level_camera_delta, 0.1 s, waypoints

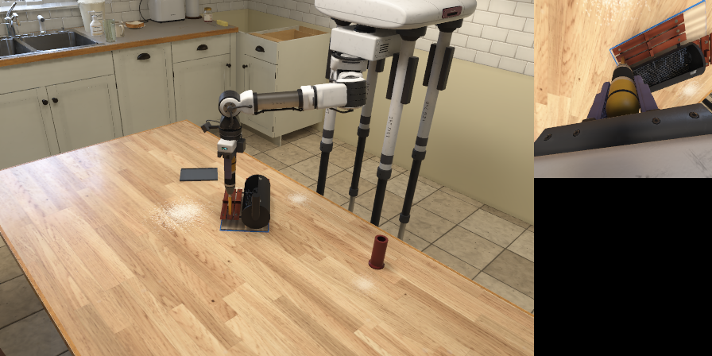R -90 683 1224, 0 100 0, 22 0 98, 36. Base. Camera 891, 2 50 87, 100 -4 0

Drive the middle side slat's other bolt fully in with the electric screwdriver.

R500498501499501500464 B500501500
